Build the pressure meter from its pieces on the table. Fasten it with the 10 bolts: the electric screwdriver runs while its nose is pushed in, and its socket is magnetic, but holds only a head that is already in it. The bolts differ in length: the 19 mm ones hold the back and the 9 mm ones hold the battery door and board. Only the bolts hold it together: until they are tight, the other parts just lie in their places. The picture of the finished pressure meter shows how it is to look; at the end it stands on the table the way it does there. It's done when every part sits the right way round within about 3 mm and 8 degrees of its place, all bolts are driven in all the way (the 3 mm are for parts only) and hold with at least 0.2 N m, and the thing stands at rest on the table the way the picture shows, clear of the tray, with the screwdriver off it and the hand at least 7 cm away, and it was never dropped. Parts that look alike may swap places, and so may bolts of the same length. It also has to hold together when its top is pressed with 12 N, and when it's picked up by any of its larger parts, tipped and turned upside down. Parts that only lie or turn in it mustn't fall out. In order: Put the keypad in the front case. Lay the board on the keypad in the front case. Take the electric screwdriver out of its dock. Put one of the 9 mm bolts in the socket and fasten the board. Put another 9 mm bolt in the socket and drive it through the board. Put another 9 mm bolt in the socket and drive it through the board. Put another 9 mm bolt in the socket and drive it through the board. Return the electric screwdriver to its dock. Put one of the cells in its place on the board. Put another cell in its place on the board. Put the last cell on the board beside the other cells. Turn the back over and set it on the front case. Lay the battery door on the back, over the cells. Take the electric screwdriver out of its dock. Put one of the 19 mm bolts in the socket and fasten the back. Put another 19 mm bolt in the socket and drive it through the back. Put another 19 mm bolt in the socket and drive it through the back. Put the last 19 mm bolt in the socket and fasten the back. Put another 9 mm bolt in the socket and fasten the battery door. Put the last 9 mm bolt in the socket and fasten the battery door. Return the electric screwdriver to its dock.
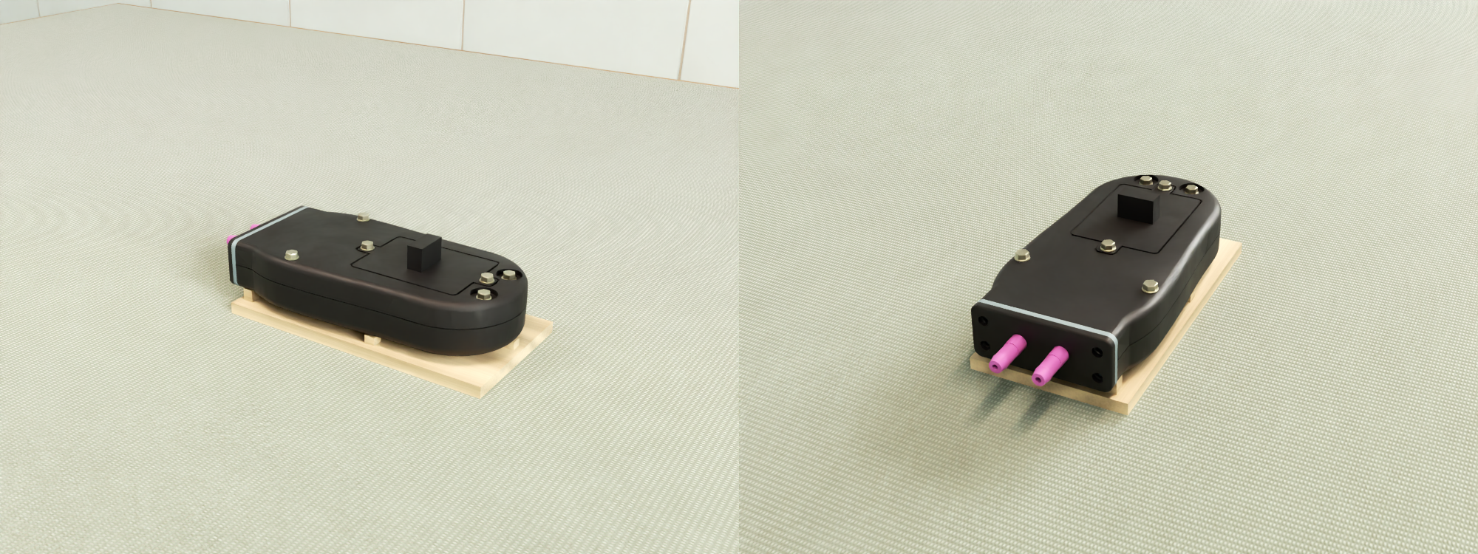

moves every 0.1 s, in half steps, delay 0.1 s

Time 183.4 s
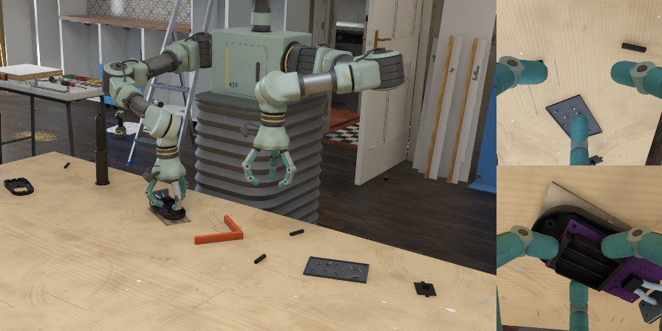C517 R449666684506600502453502588041t500472633i525514633m475514633e404585736 L516633645499600499519501598060t500538640i533481639m467481640e585560655

R503498504496500509500
R503500504496500509500m513499494
Rm513498494
R503498504497500507500
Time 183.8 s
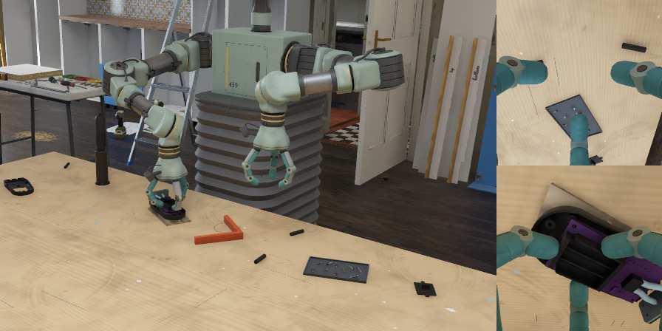C517 R449666684502600499453502588041t500473633i525514633m475514633e405584735 L516633645499600499519501598060t500538640i533481639m467481640e585560654

R501498504497500507500i487499495
R501498504497500505500
hold
Ri487498494
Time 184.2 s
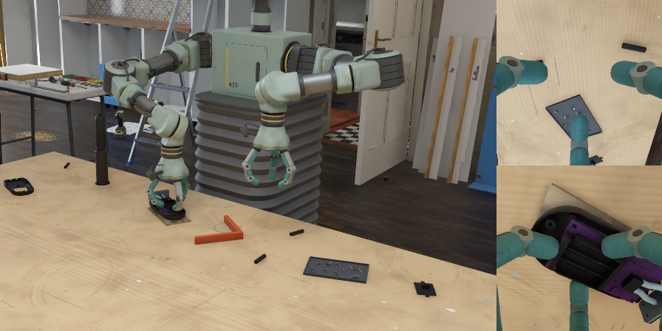C517 R449666684499600498453501588041t500473633i525515633m475514633e405584735 L516633645499600499519501598060t500538640i533481639m467481640e585560654

Rm513499494
hold
hold
hold
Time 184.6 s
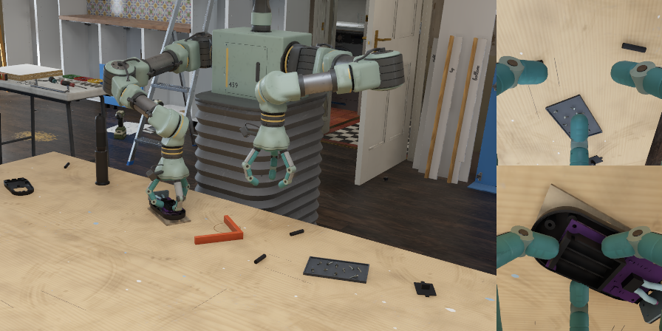C517 R449667684499600498453502588041t500473633i525515633m475515633e405584735 L516633645499600499519501598060t500538640i533481639m467481640e585560655

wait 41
Rm513499495
hold
hold
Rt500500499m513498494
hold
hold
hold
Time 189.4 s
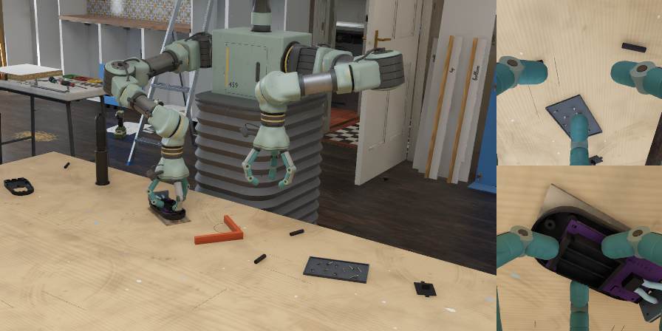C517 R449667684499600498453502588041t500472633i525515633m475515633e405584735 L516633645499600499519501598060t500538640i533481639m467481640e585560654

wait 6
Rt500500501
hold
hold
Rt500504498i491495496m509495496
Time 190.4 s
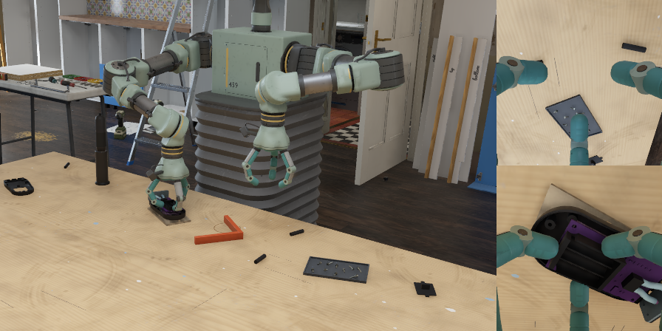C517 R449667684499600498453502588041t500472633i525515633m475515633e405584735 L516633645499600499519501598060t500538640i533481639m467481640e585560654

hold
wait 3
Ri491497496
hold
hold
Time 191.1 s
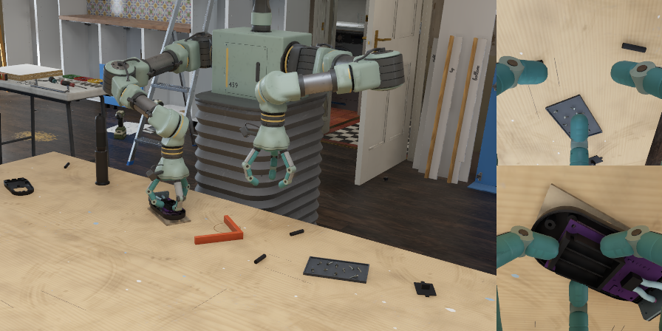C517 R449667684499600498453502588040t500473633i525514633m475514633e405584735 L516633645499600499519501598060t500538640i533481639m467481640e585560654

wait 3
R500496502m509497496
hold
R500496502498498498500
R500496500
Rm510497496
R502496500
R502498500t500503499
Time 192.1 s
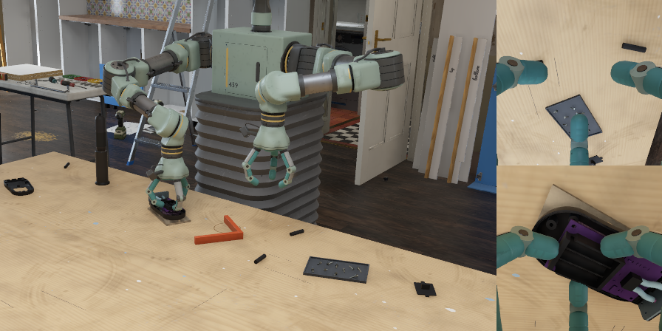C517 R449666684500600497453503588040t500473633i525514633m475514633e405584735 L516633645499600499519501598060t500538640i533481639m467481640e585560654

R502500500
R502502502
R500504502
Ri490497496
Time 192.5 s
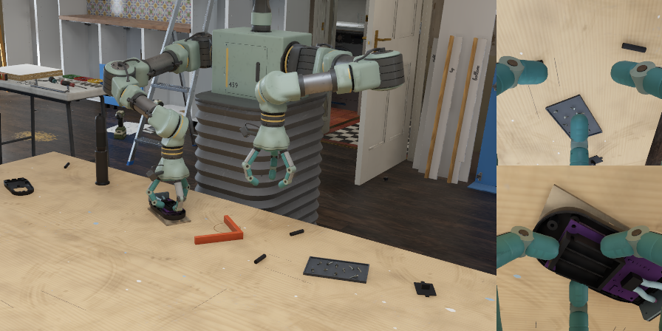C517 R449667683500600497453503588040t500473633i525514633m475514633e405584735 L516633645499600499519501598060t500538640i533481639m467481640e585560655

R498502502
hold
Rm510497495
R498500502
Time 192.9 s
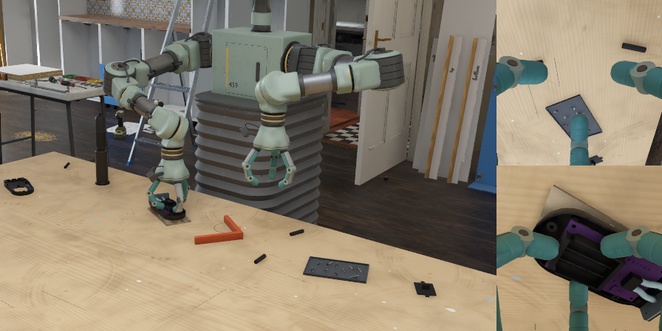C517 R449668683500600497452503588040t500473633i525514633m475514633e405585735 L516633645499600499519501598060t500538640i533481639m467481640e585560654

hold
hold
hold
hold
Ri490498495
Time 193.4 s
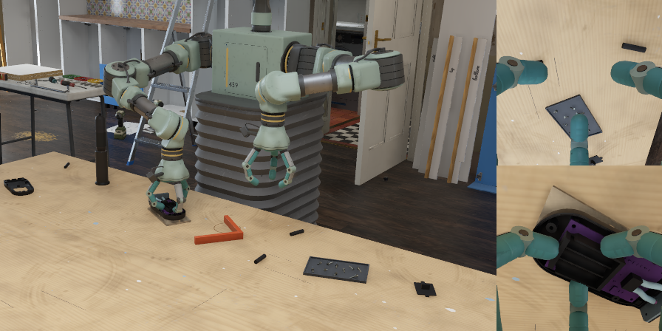C517 R449668683500600497453503588040t500473633i525514633m475514633e405585735 L516633645499600499519501598060t500538640i533481639m467481640e585560655

R501498504
hold
R501500504t500502499m511498495
hold
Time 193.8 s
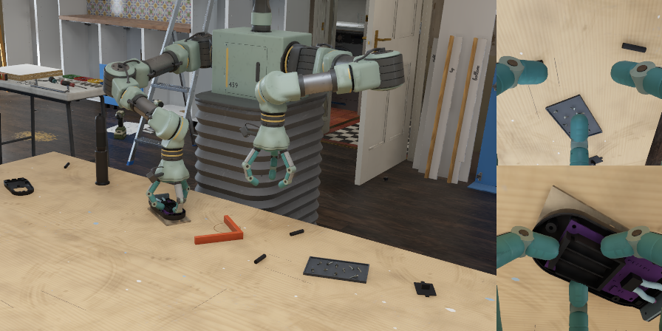C517 R449668683500600497453503588040t500473633i525514633m475514633e405585735 L516633645499600499519501598060t500538640i533481639m467481640e585560654

hold
R498498502
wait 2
R498498502
R498500502
R498502502
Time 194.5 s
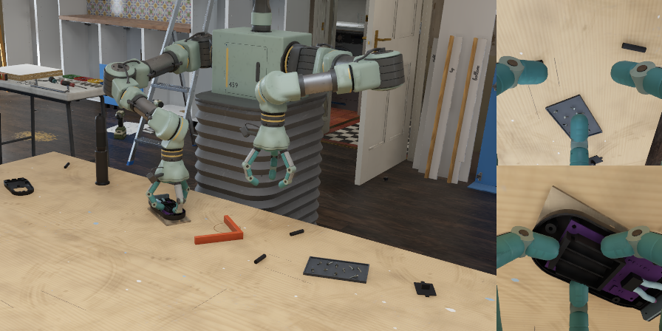C517 R449668683500600497453503588040t500473633i525514633m475514633e405585735 L516633645499600499519501598060t500538640i533481639m467481640e585560654

R501504504
R501504504
hold
Ri489498495
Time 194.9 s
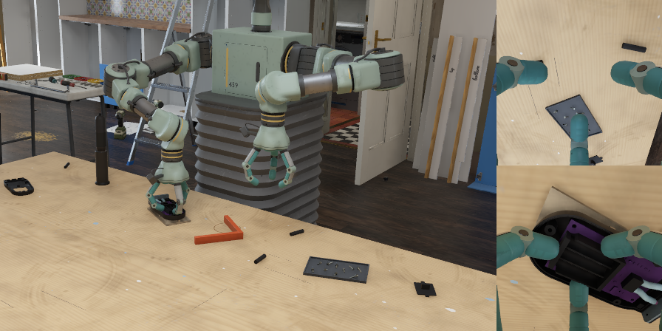C517 R449669683500600497453503588041t500473633i525514633m475514633e406586735 L516633645499600499519501598060t500538640i533481639m467481640e585560654

hold
hold
hold
hold
hold
hold
hold
hold
hold
Rt500501500
hold
hold
hold
hold
hold
hold
hold
Ri488498495
hold
hold
Rm511498496
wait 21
Ri487498494
hold
hold
hold
hold
hold
hold
Rm512499495
hold
hold
Rm512499496
hold
hold
hold
hold
hold
hold
hold
hold
hold
hold
Rt500501500
hold
hold
Rt500501499i487499494
hold
hold
hold
hold
hold
hold
hold
hold
hold
hold
hold
hold
hold
hold
hold
hold
Rt500501500i492499497m507499498
Rt500501500i498500500m501500500
Rt500499500i501501500m499501500
Rt500497500i502501500m498501500
Rt500497500i502501500m498502500
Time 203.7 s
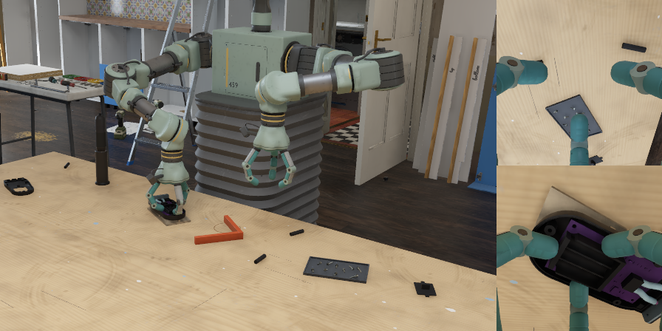C517 R449669683500600497453503588043t500471633i526514633m474514632e406586735 L516633645499600499519501598060t500538640i533481639m467481640e585560654

Ri502501500
Rm497501501
Ri502501500m497501501
R500494502m497501501
R500484502m497501501
R500472502t500498501i504502502m495502503
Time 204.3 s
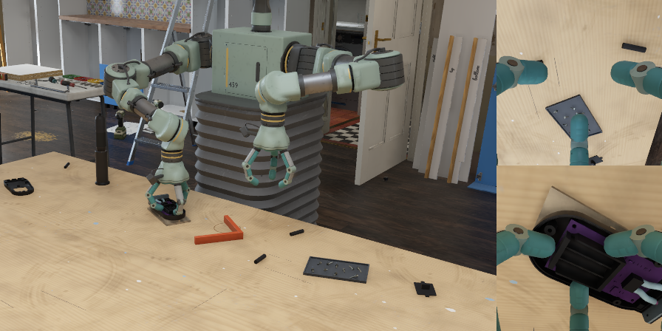C517 R449669683500600497452503588047t500469633i528515633m472516633e406586735 L516633645499600499519501598060t500538640i533481639m467481640e585560654

R500456502m495502503
R500448502t500496504i505503506m495503506
R500450502t500494506m497502505
R500460502i501501504m499501503
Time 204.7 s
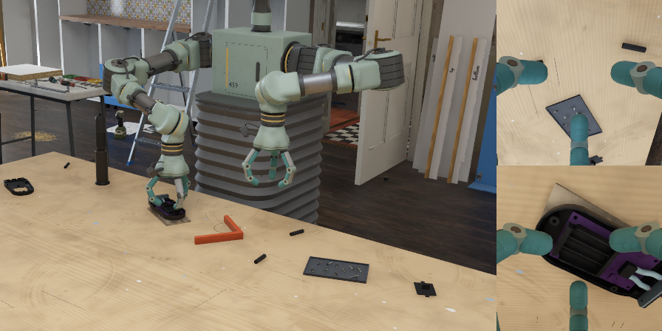C517 R449662683500600497453503588060t500464638i534519639m466519639e405581735 L516633645499600499519501598060t500538640i533481639m467481640e585560655

R498474502m501500501
hold
R501492504
hold
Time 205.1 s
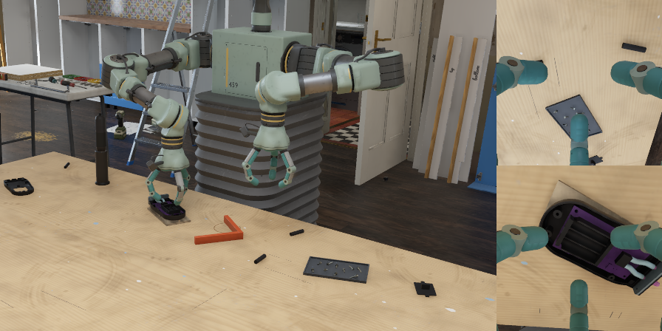C517 R449660683500600497453503588060t500462640i533519640m467519640e404579735 L516633645499600499519501598060t500538640i533481639m467481640e585560654

hold
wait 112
R498492502
R500476502
R500460502
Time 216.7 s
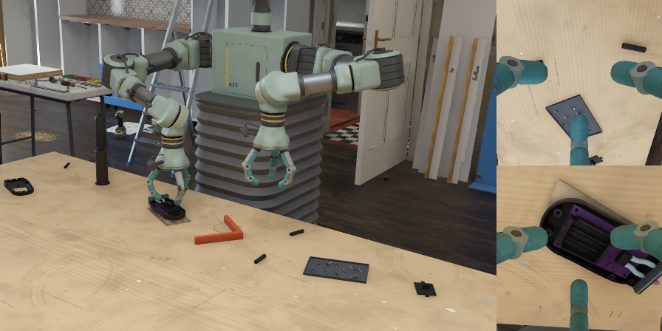C517 R449659683500600497453503588060t500462640i533519640m467519640e404579735 L516633645499600499519501598060t500538640i533481639m467481640e585560655

R500452502
R501456504
hold
R501482504
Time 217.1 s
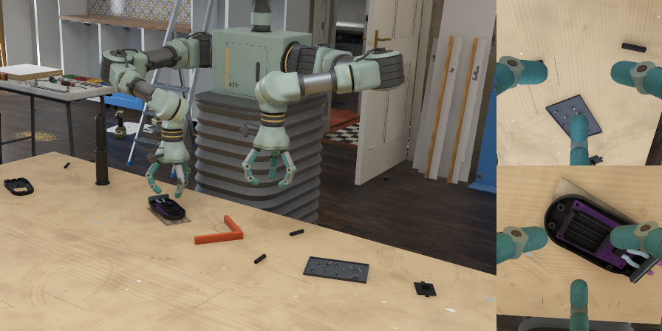C517 R450653683500600497453503588060t500462640i533519640m467519640e404574735 L516633645499600499519501598060t500538640i533481639m467481640e585560654

hold
R498496502
hold
hold
hold
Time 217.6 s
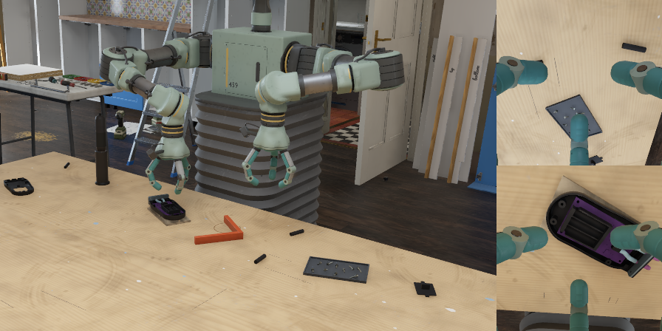C517 R449652683500600497453503588060t500462640i533519640m467519640e404574735 L516633645499600499519501598060t500538640i533481639m467481640e585560655

hold
B498493500
B495480500
B492464500
B489451500
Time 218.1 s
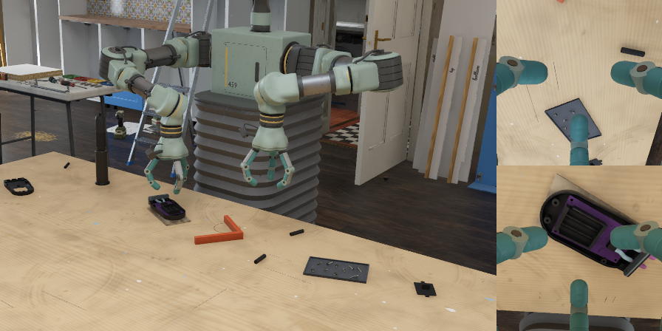C517 R446652688499600497452502588060t500462640i533519640m467519640e399574741 L513633649499600500519500598060t500538640i533481639m467481640e580560660

B487442500
B486439500
B487442500
B489450500
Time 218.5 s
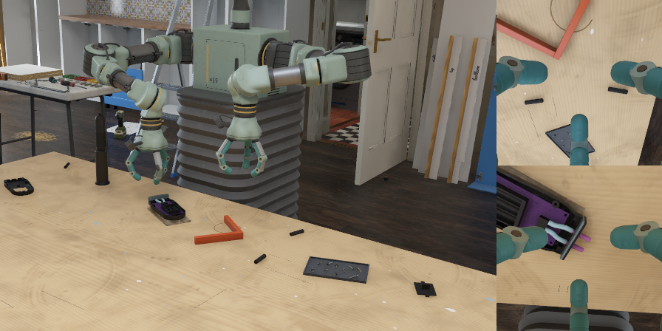C517 R427652710500600496453503588060t500462640i533519640m467519640e383574759 L493632671500600499519501598060t500538640i533481639m467481640e565560678

B491462500
B495477500
hold
hold
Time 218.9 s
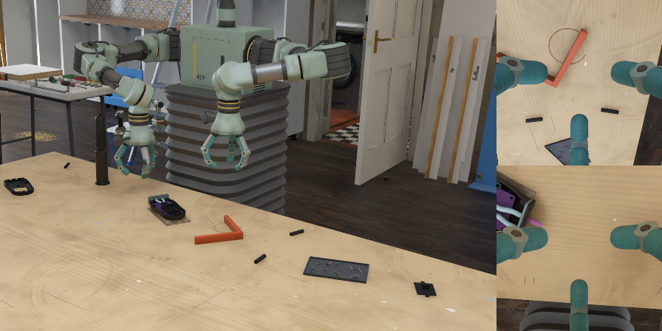C517 R421652716500600496453503588060t500462640i533519640m467519640e376574767 L488632677500600499519501598060t500538640i533481639m467481640e558560686

R506498497
hold
hold
hold
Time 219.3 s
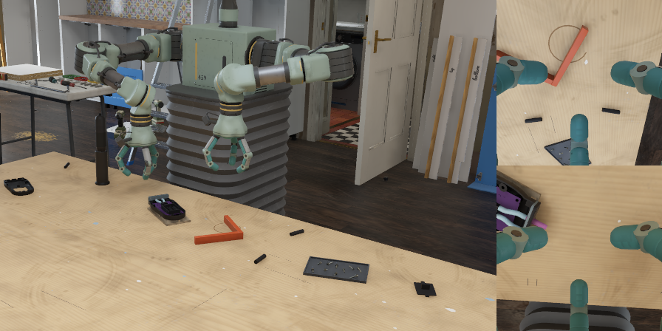C517 R423652715500600497452503588060t500462640i533519640m467519640e376574767 L489633676499600500519501598060t500538640i533481639m467481640e558560686

hold
hold
hold
hold
